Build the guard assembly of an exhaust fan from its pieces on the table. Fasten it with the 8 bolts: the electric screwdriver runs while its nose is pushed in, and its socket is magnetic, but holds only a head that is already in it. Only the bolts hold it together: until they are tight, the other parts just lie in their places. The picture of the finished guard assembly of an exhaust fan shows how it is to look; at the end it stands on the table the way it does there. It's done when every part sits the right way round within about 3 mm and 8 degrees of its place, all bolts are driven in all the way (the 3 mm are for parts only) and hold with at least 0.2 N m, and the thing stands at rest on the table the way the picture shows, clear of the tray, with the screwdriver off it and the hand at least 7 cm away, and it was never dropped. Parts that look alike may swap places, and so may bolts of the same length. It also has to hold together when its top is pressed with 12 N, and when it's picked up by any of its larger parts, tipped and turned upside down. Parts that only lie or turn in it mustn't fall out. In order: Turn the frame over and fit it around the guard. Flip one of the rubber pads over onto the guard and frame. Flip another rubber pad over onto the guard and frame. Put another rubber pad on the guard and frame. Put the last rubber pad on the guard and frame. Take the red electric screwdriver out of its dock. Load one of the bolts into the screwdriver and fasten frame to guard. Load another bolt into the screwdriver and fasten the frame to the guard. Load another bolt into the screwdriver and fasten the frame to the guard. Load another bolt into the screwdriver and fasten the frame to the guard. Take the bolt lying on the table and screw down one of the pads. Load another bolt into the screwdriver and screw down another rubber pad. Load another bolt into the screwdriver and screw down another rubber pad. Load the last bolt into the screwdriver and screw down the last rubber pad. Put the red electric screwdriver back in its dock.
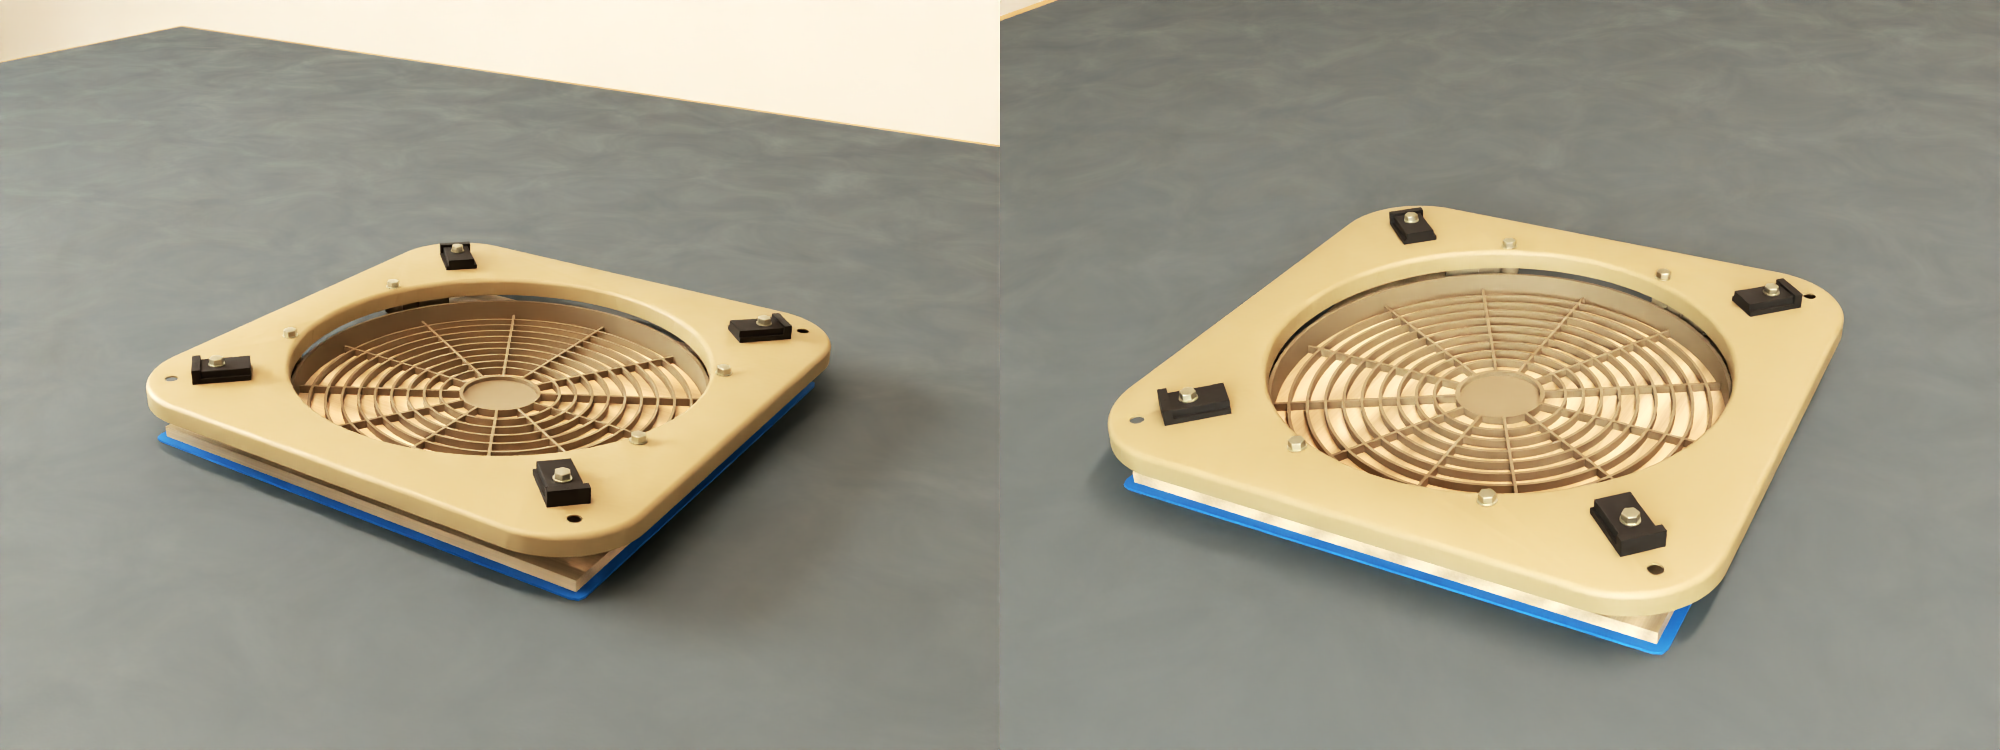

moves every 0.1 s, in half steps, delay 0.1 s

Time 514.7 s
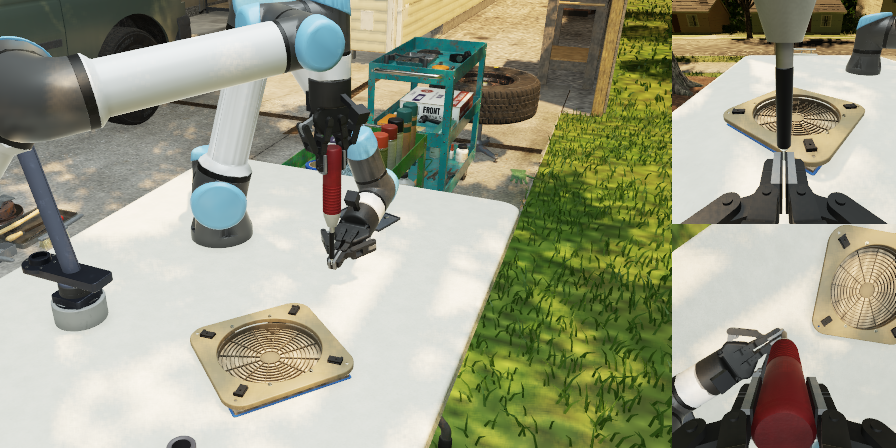C526 R496609531503600497420501440035 L497662534461520410408500540002

R506502501500494500500
R502502505500486500500
R499502506501472498500
R495502504501460498500
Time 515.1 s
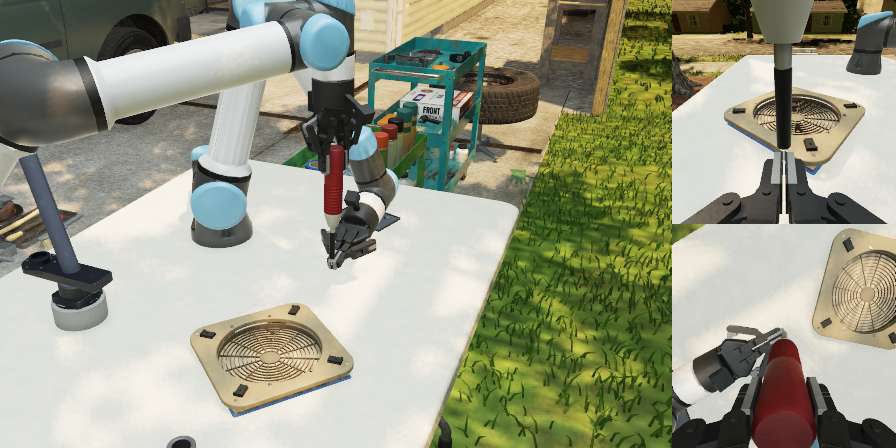C526 R496610532502600496427499431035 L497662534461520410408500540002

R497500501503454499500 L500498500
R500500500503452499500
R501502498502450501500
R503502499502450501500
